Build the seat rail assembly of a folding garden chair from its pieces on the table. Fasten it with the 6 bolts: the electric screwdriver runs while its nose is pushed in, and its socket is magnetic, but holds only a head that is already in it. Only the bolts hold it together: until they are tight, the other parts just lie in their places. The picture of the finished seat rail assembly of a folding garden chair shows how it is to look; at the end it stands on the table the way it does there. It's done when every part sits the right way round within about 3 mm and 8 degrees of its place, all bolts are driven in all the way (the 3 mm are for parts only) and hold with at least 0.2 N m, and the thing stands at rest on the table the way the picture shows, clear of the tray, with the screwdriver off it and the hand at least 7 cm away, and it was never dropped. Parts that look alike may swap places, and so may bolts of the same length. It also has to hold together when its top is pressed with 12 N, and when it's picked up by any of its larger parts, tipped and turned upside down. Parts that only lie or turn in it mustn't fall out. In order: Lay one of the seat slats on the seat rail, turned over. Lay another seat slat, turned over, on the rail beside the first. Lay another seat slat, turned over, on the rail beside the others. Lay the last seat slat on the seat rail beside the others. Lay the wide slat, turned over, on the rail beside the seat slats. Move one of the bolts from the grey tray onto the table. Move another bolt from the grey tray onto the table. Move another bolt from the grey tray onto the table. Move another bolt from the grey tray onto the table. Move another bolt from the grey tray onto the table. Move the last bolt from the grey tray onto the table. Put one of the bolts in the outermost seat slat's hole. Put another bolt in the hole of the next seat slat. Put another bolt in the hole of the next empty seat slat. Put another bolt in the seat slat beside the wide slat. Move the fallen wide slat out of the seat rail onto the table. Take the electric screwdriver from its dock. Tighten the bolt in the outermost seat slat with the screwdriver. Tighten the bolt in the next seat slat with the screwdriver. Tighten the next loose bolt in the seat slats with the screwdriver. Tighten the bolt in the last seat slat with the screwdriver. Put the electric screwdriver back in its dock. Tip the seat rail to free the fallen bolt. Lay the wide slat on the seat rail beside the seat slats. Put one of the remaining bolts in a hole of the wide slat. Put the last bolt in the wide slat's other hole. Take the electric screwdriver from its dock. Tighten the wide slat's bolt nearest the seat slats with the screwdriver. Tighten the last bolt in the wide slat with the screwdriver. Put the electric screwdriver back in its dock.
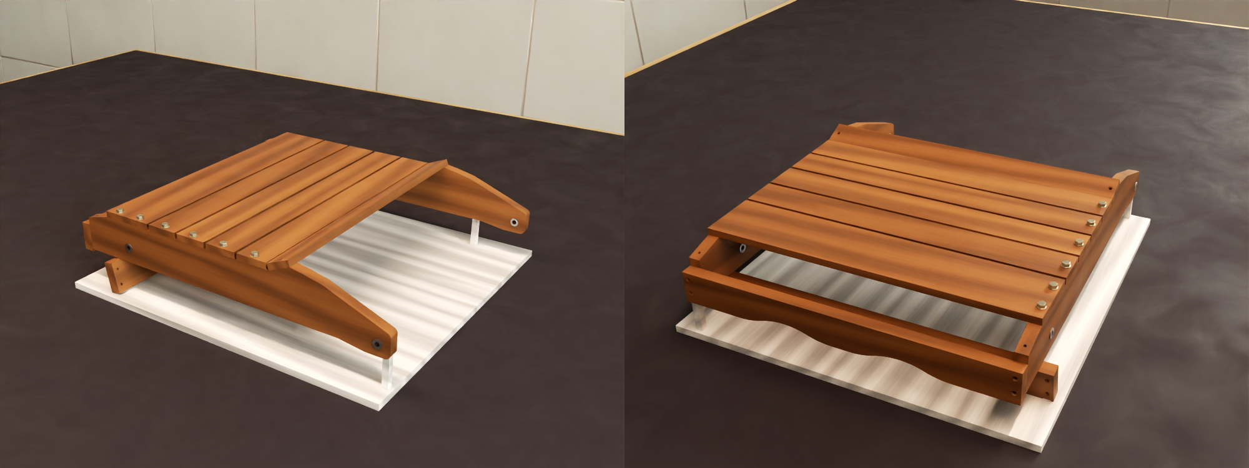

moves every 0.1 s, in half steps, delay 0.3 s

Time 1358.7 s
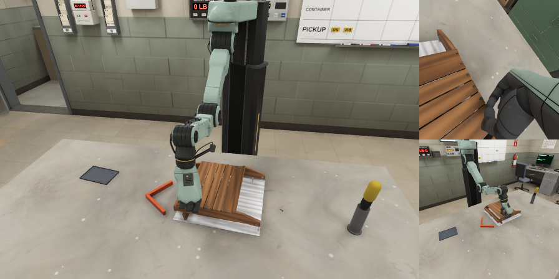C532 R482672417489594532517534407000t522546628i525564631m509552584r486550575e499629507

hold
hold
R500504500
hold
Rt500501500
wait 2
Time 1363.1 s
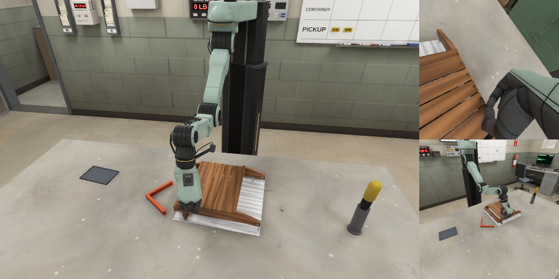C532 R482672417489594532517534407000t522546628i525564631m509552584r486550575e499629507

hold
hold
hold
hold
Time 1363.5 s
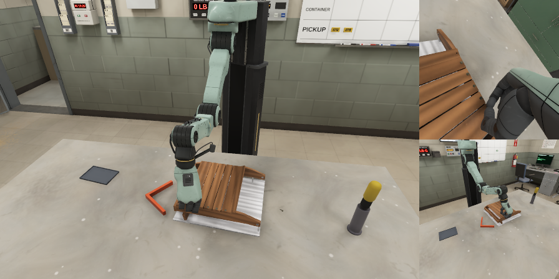C532 R482672417489594532517534407000t522546628i525564631m509552584r486550575e499629507

hold
hold
hold
hold
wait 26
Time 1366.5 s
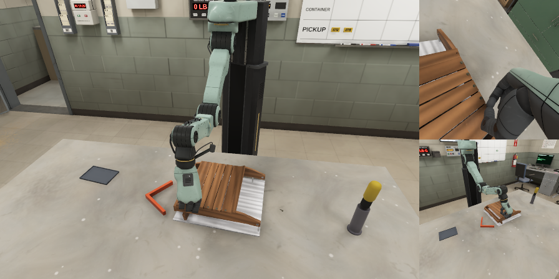C532 R482672417489594532517534407000t523546628i525564631m509552584r486550575e499629507

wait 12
R500500500
hold
R500498500
hold
Rt499502499
hold
hold
Rt500501499
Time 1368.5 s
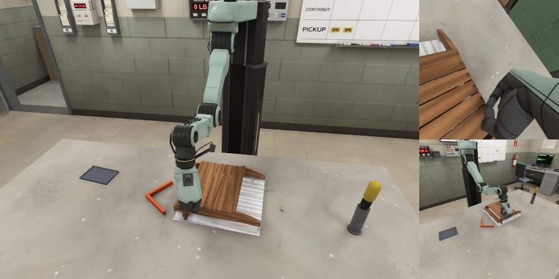C532 R482672417489594532517534407000t523546629i525564631m509552584r486550575e499629507

hold
hold
R500500500
Rt500501500i500499500
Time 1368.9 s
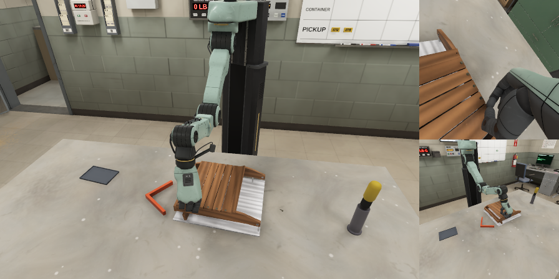C532 R482672417489594532517534407000t522546628i525564631m509552584r486550575e499629507

Rt500499500i500501500
hold
hold
Rt500498500i499504500m500500502r500499502
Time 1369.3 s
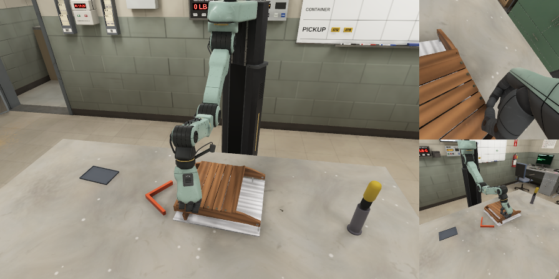C532 R482672417489594532517534407000t522546628i525564631m509552584r486550575e499629507

Rt501499500m500500503r500499503
Ri500502500m499500504r500499503
Rr500500503
hold
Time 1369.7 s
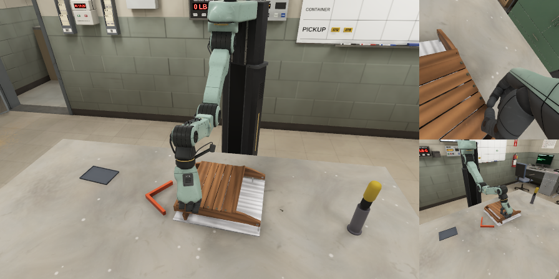C532 R482672417489594532517534407000t521545628i525566631m509552585r486549575e499629507

hold
hold
Rm500500501
hold
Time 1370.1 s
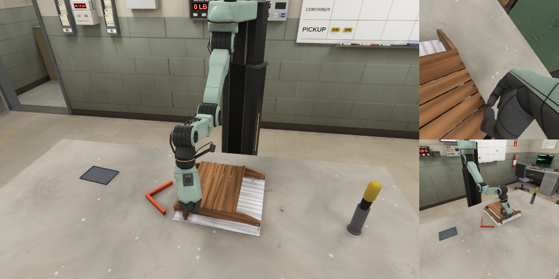C532 R482672417489594532517534407000t522544628i525568631m508552589r486549579e499629507

hold
hold
hold
hold
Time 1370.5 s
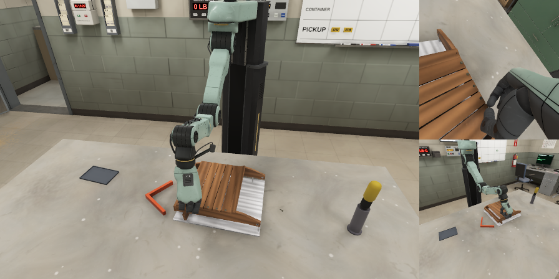C532 R482672417489594532517534407000t522544628i525568631m508552589r486549580e499629507

hold
hold
hold
hold
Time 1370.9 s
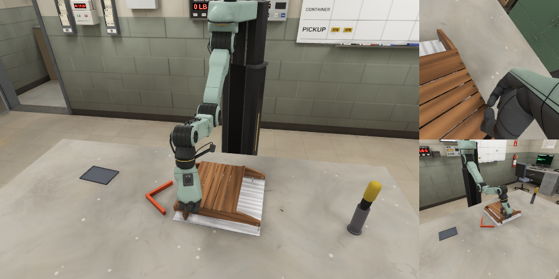C532 R482672417489594532517534407000t522544628i525568631m508552590r486549580e499629507

hold
hold
hold
hold
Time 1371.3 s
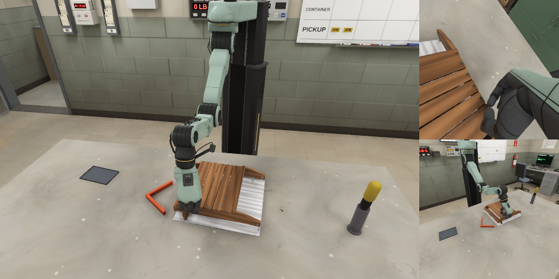C532 R482672417489594532517534407000t522544628i525568631m508552590r486549580e499629507

hold
hold
hold
hold
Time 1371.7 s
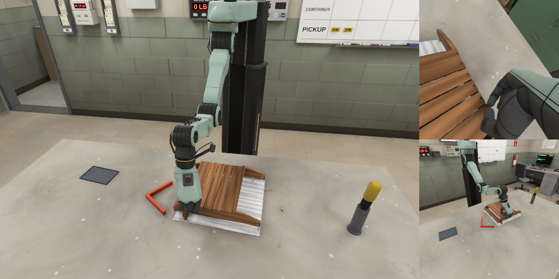C532 R482672417489594532517534407000t522544628i525568631m508552590r486549580e499629507

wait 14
Ri500501500
Rt500496501i499505500
hold
hold
hold
hold
hold
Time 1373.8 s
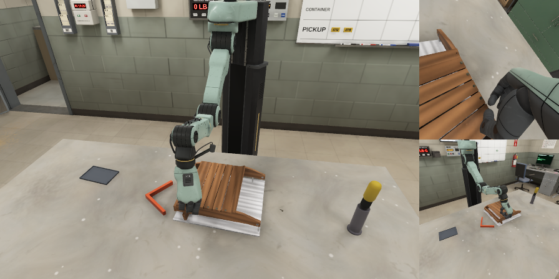C532 R482672417489594532517534407002t522541629i524572631m508552590r486549580e499629507

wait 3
R500498500
R500492500
R497482500
R487476497
R477478494
R477486497
R484492498
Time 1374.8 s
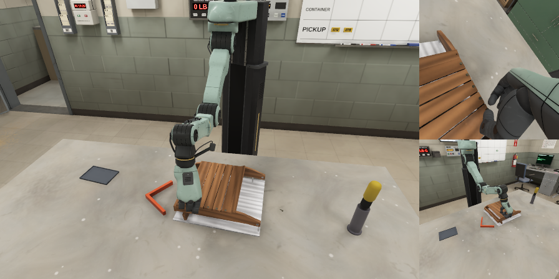C532 R482670417489594532517534407003t522541629i524573631m508552590r486549580e499629507

hold
R497498500
hold
hold
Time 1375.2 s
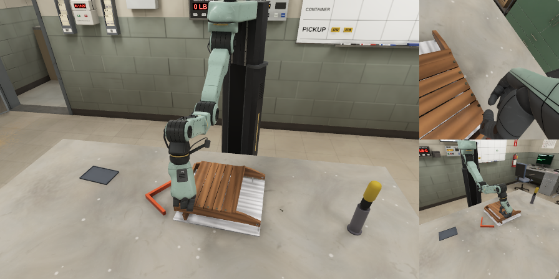C532 R478667416490594532517534407003t522541629i524573631m508552590r486549580e496626505

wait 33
R503500500
R513498503499506502500
R529496505496512502500
R555492511493524499500
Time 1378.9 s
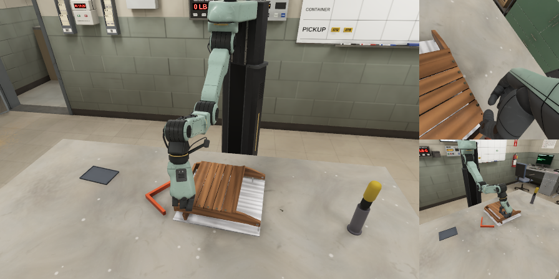C532 R477666416489594532517534407003t522541629i524573631m508552590r486549580e496626505

R580490515488534498500
R592492517488538498500
R595494519488540498500
R595496519488540498500
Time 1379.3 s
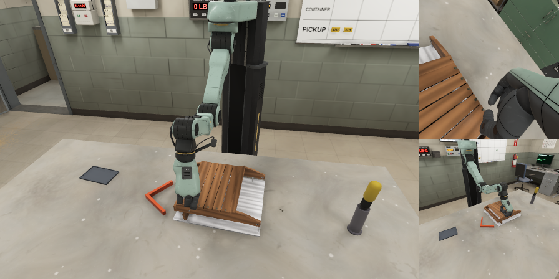C532 R484665417492595530507531405003t522541629i524573631m508552590r486549580e500630508

R595500519488540498500
R596500521488540498500
R596500521488540498500
R595500519488540498500
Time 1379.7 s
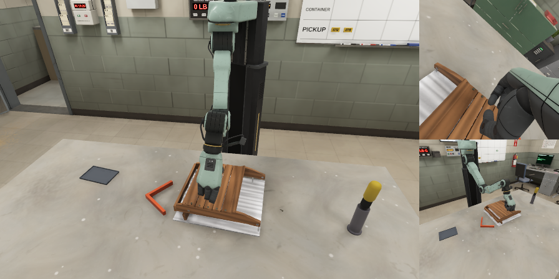C532 R502664421500597522481522404003t522541629i524573631m508552590r486549580e513641515

R595502522488540498500
R595506522488540498500
R595512519488540498500
R590526518490538500500
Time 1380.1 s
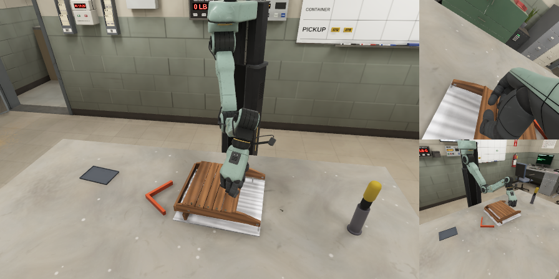C532 R527664425507599510449512415003t522541629i524573631m508552590r486549580e526646522

R584544516490534500500
R571562513491530498500
R557572512493524499500
R545570511494520498500
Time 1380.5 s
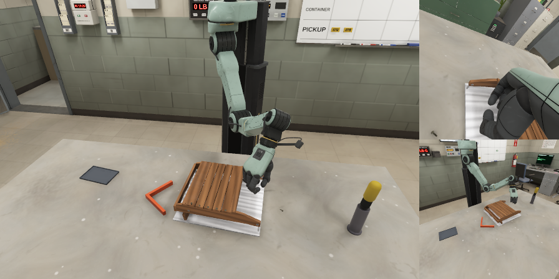C532 R548667429509600498425505434003t522541629i524573631m508552590r486549580e539647526

R537562509494516498500
R523544506496510499500
R515528504498504499500
R507514503500502500500
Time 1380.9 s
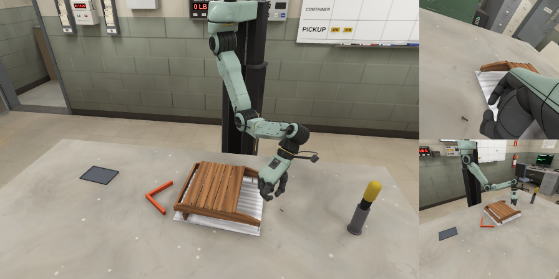C532 R560680432508599491414502448003t522541629i524573631m508552590r486549580e546648530

hold
hold
hold
hold
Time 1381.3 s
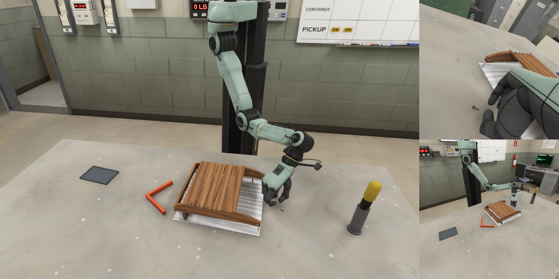C532 R565689433508599488411501454003t522541629i524573631m508552590r486549580e548648531

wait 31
R501500498i500499500
R505504491500502500500
R510510485500506500500
R513514480500508500500
R512518482500506500500
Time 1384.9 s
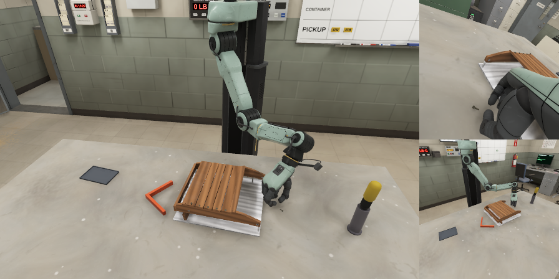C532 R565689432507599488411501455003t522540629i524573631m508552590r486549580e548648531

R507516488498504499500
R504514495
hold
hold
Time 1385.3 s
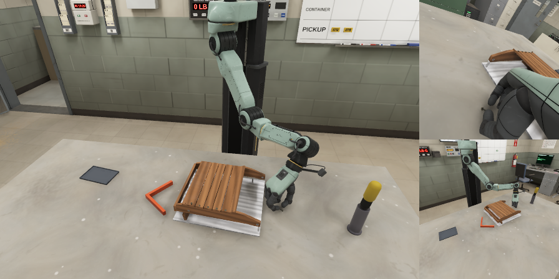C532 R568693429506599488409501459003t522540629i524572631m508552590r486549580e550643526

hold
hold
hold
Rt500503500i501496500
Rt500505500i501495500
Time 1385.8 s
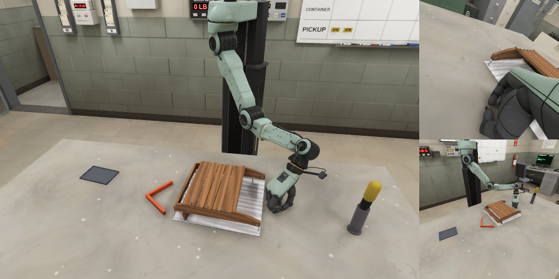C532 R568694428507599487409501460002t522541629i524572631m508552590r486549580e551642526

Ri501495500
Rt499504500i500495500
Rt500503500i500495500
Rt500503500
Rt500504500
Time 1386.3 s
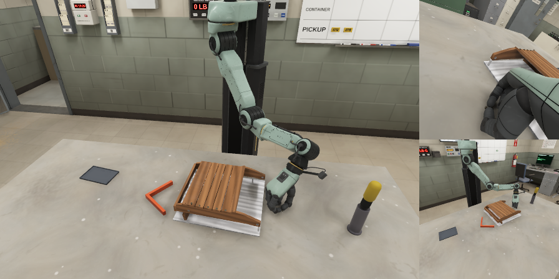C532 R568694428507599487409501460000t523545629i525567631m508552590r486549580e551643526

Rt500501499i500498499m500501499r500500499
Rt501503498i501495498m500500497r500500496
Rm500500496
Ri501496498m500500496r500500496
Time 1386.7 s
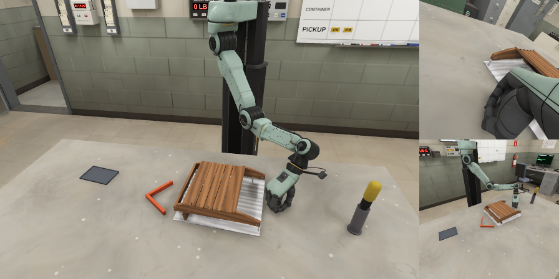C532 R568694428507599487409501460000t522548629i525564631m508552590r486549580e551643526

R500502500m500500496r500500497
Rm500500496r500500497
Rm500500496r500501497
Rm500500496r500501497
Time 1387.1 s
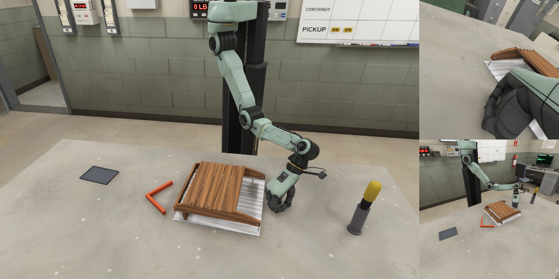C532 R568694428507599487409501460000t523548628i525563631m508552585r486549575e551643526

R500494500r500501497
R500484500m500501498r500501498
R500478500
R500478500
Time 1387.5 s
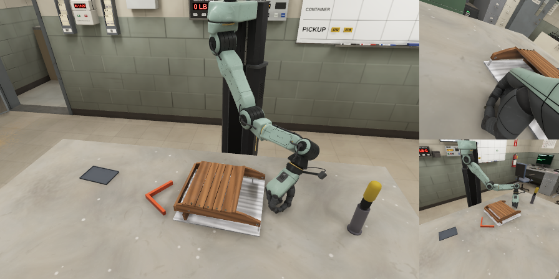C532 R568694428507599487409501460000t523548628i525563631m508552580r486550571e551643526

R500484500
hold
R498498499
hold
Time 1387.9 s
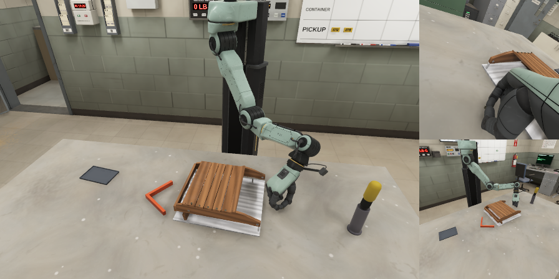C532 R568690428507599487409501460000t523548628i525563631m508553578r486551569e551642526

hold
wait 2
R501500498502494501500
R501500498502484501500
R504500495500468503500
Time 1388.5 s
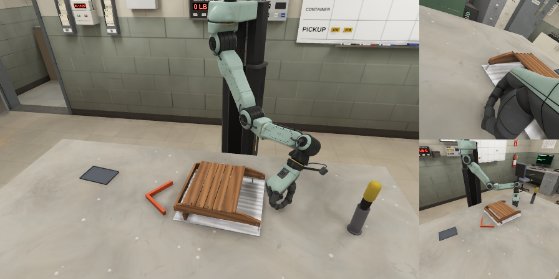C532 R568689428507599487409501460000t523548628i525563631m508553578r486551569e551642525

R506500492500452503500
R509498489502440504500
R512498489501432506500
R512500489501430506500
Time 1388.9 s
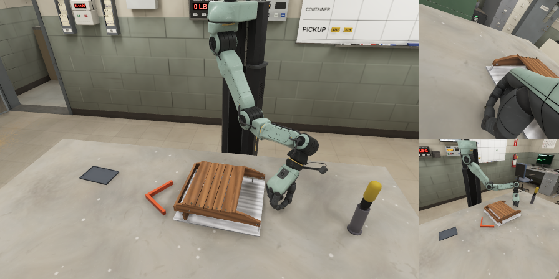C532 R569690428507599488413501451000t523548628i525563631m508553578r486551569e549644527

R509500489501430506500
R509498489499432504500
R509500489500434503500
R510498488502434504500
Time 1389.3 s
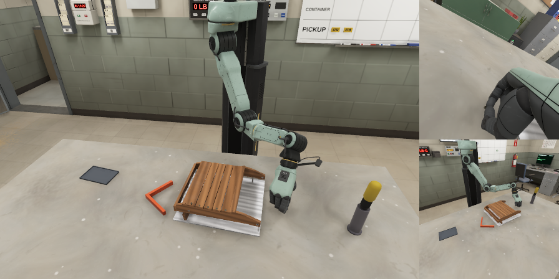C532 R570690425508600494445499417000t523548628i525563631m508553578r486551569e543650532

R510498488502434504500
R509498489500436503500
R509498489500440503500
R510502490503444502500
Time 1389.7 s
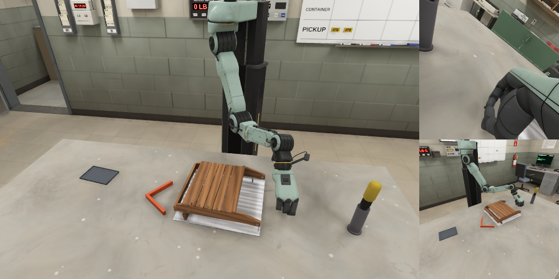C532 R572689423505600499500499400000t523548628i525563631m508553578r486551569e538652532

R508508493502456501500
R504514495500470500500
R502520497500484500500
R501520498
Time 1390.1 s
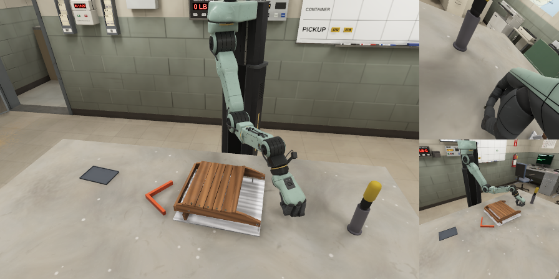C532 R574690420501600502545502411000t523548628i525563631m508553578r486551569e535648526

hold
hold
hold
hold
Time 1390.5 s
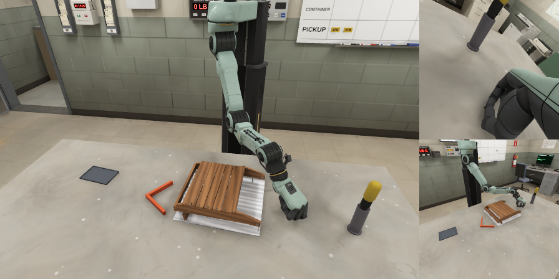C532 R575693419500600502558502418000t523548628i525563631m508553578r486551569e534646524

Rt500502499
Rt500501500i500499500
Rt500499500i500501500
hold
Rt500499500i500501500
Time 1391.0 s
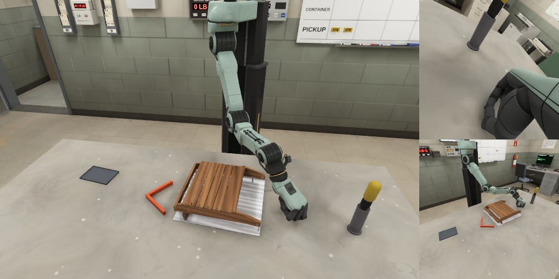C532 R575694419500600502558502418000t523548629i525563631m508553578r486551569e534646524

Rt500497500i499504500m500500502r500499502
Rt500494500i499507500m500499506r500498506
Rt500493500i499508500m500498506r500499507
Rt500496500m500498505r500499506
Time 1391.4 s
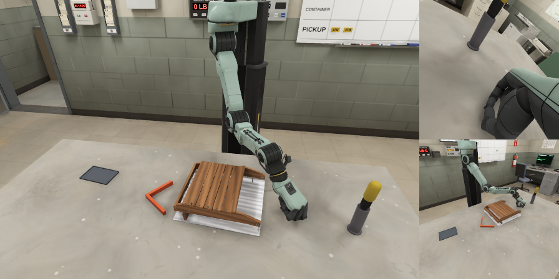C532 R575694419500600502558502418000t522547629i525563631m508553578r486551569e534646524

Rm500499504r500500504
Rm500500503r500500503
Rm500501502
Rm500501502
